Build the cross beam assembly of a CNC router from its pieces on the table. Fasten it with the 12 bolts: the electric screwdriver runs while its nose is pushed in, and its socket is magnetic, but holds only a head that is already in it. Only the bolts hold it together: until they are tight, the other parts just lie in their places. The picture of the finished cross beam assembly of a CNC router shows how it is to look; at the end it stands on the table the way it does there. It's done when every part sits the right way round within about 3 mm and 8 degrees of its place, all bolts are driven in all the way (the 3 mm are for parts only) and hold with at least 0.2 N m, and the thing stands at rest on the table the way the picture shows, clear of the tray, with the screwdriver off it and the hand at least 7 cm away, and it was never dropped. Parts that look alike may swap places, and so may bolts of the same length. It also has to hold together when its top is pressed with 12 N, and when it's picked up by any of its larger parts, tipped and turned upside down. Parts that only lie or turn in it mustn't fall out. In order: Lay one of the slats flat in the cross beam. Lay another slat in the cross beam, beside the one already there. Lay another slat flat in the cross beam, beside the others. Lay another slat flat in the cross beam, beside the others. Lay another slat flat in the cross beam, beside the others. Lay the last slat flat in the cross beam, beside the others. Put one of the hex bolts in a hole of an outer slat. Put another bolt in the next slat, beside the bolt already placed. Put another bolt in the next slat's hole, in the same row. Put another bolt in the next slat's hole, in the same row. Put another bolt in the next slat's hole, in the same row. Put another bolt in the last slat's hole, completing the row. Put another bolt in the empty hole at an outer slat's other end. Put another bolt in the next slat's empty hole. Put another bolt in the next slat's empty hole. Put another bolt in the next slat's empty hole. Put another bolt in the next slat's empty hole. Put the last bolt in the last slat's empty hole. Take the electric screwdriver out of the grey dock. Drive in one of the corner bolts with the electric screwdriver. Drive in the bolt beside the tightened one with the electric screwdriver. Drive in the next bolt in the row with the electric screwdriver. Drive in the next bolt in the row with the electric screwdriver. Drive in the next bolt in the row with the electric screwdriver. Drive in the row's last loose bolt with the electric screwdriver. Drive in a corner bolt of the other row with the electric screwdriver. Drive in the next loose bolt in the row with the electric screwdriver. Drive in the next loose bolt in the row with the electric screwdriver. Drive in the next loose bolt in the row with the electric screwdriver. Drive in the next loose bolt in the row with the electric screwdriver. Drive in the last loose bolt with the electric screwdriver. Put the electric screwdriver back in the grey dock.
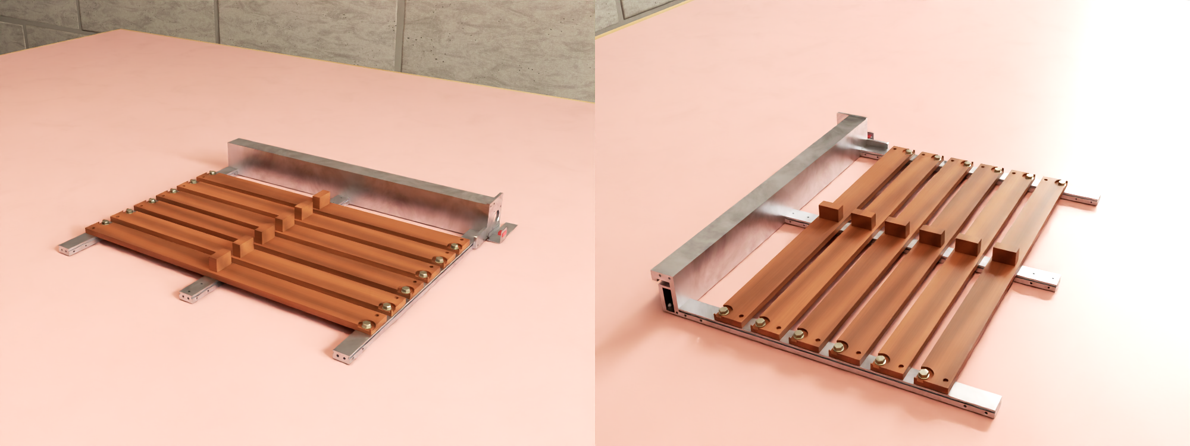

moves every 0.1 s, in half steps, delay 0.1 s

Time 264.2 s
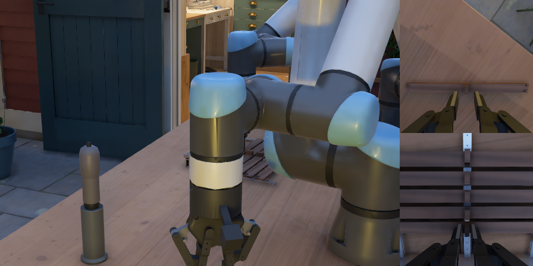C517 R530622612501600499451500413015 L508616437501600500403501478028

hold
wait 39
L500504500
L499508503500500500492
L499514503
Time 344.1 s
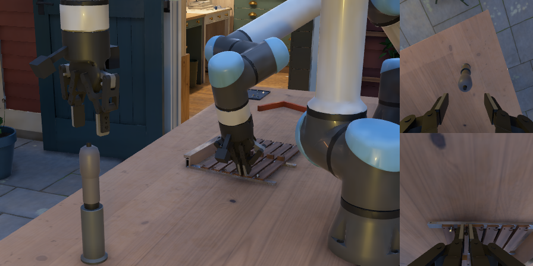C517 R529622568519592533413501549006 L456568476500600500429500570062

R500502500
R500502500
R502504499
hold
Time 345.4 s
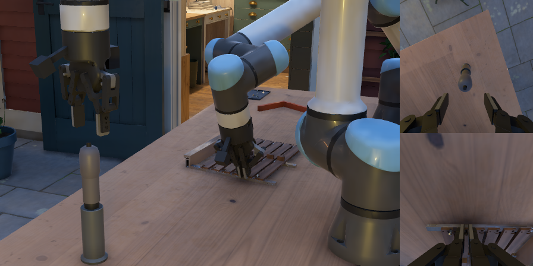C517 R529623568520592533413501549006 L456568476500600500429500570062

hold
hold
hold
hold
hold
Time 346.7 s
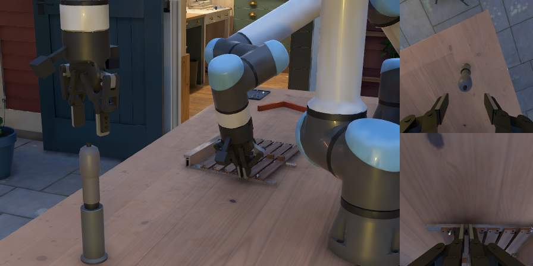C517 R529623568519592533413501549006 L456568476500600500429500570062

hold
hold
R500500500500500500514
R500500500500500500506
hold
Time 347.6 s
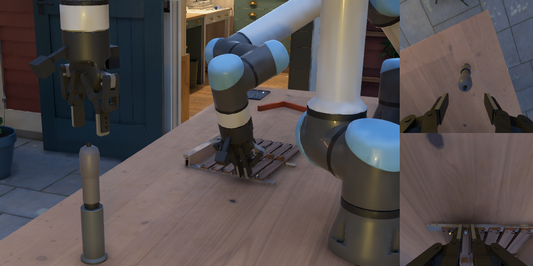C517 R529623568520592533413501549012 L456568476500600500429500570062

R500478500
R500474504
R502466519498500501500
R505460539
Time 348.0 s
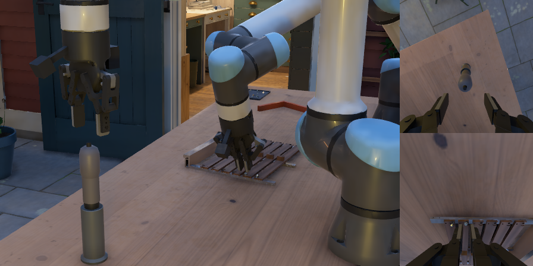C517 R530618569519592533413501549012 L456568476500600500429500570062

R508464569495500503500
R513478593491500504500
R514488606488500508500
R514494606488500508500
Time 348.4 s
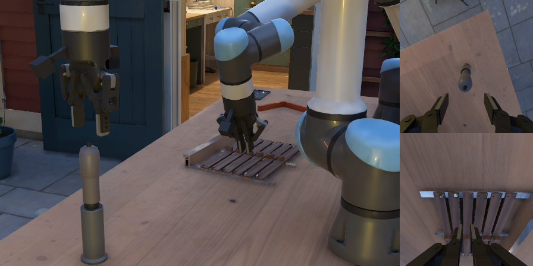C517 R532612585517594528413501548012 L456568476500600500429500570062

R514498606487500506500
R515500603486500507500
R515500601486500509500
R515500601485500509508
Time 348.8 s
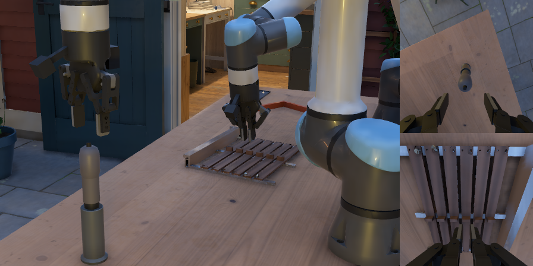C517 R535612608511598518412501548012 L456568476500600500429500570062

R512500605485500509500
R510500606485500509500
R510500606483500510500
R511500603483500510500
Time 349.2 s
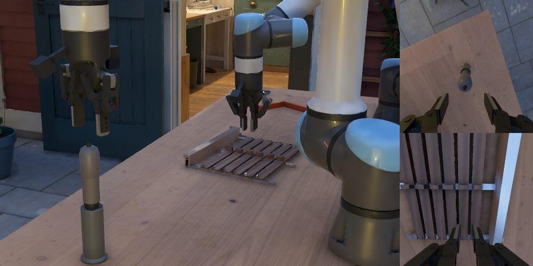C517 R538612631504600505412501548020 L456568476500600500429500570062

R510502601483500510500
R510502601483500510500
R509502604481500511500
R508502602480500509500
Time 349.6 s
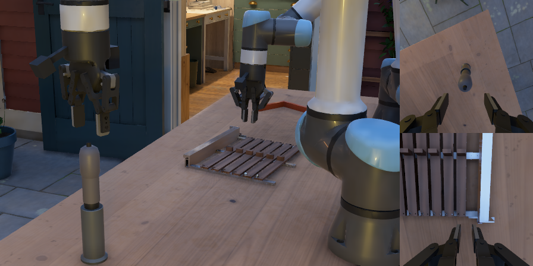C517 R540612653495599491412500548020 L456568476500600500429500570062

R510502601480500509500
R514500600481500511500
R513498598481500511500
R514500600481500511500
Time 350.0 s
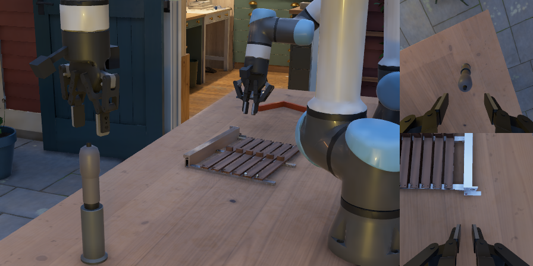C517 R542612675487596476412500548020 L456568476500600500429500570062

R513500602480500509500
R511500603480500509500
R511500603482500509500
R511500603482500509500
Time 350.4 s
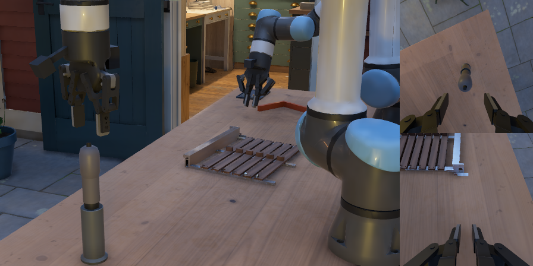C517 R545612697479590462412500548020 L456568476500600500429500570062

R512500605481500511500
R514502604481500511500
R514502606482500509500
R513502607484500508500
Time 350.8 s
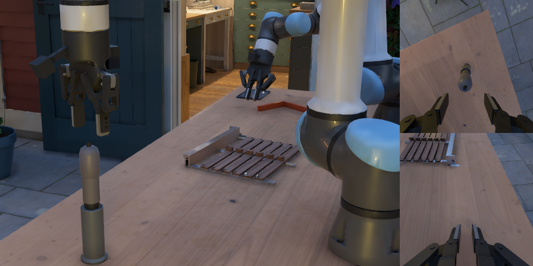C517 R547612720471581449412499548020 L456568476500600500429500570062

R511500603484500508500
R513500602484500508500
R513500602484500508500
R513502602484500508500
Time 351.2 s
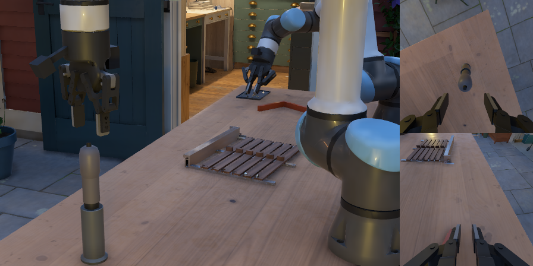C517 R550612743466573440412499548020 L456568476500600500429500570062

R514502604484500508500
R512502600486500507500
R512504600488500508500
R509506595490500507500
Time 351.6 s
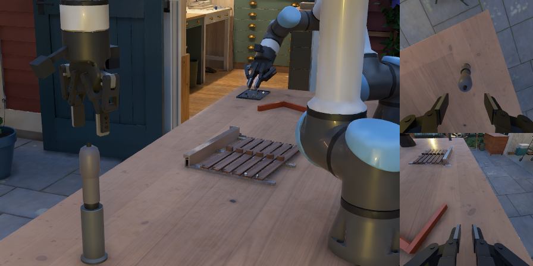C517 R553612766462564433413499549020 L456568476500600500429500570062

R509512584491500504500
R507518567493500503500
R507526548495500503500
R503528530496500502500
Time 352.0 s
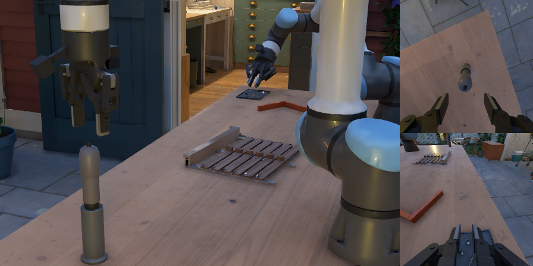C517 R555615783460558429413499549020 L456568476500600500429500570062

R500524513
R500516504
R500508500
hold
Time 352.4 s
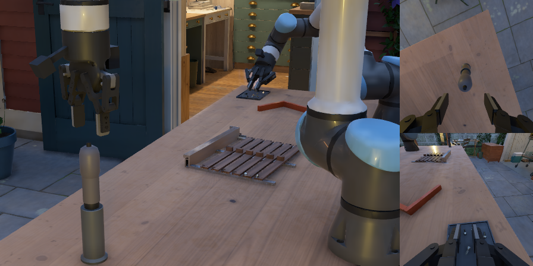C517 R555619786460557428413499549020 L456568476500600500429500570062

R500500500
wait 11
R500500500500500500491
R501504497
R501508497
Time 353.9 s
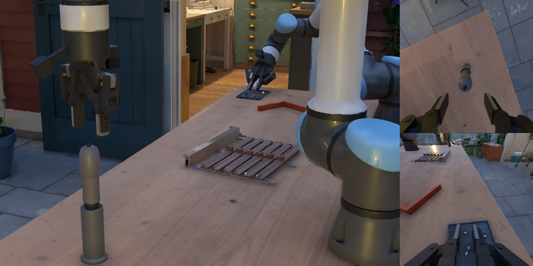C517 R555620785460557428413499549012 L456568476500600500429500570062

R500510496
R498510496
R498510496
R501508497
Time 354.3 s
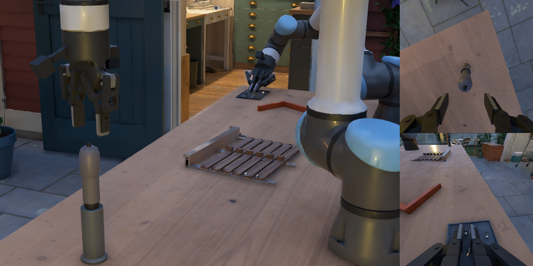C517 R555622785460557428413499549011 L456568476500600500429500570062

R501506497
R499506498
R499506498
R499506498
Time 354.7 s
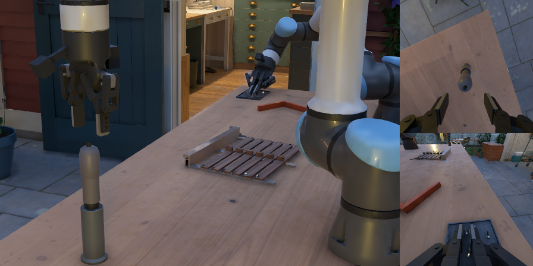C517 R555623784460557428413499549011 L456568476500600500429500570062

R500504500
R499504498
R499504498
R499506498
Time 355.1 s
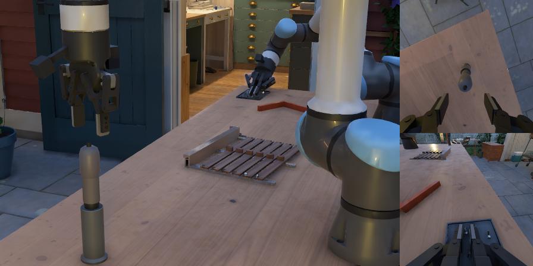C517 R555624784460557428413499549011 L456568476500600500429500570062

hold
R500500500
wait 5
R500500500500500500489
hold
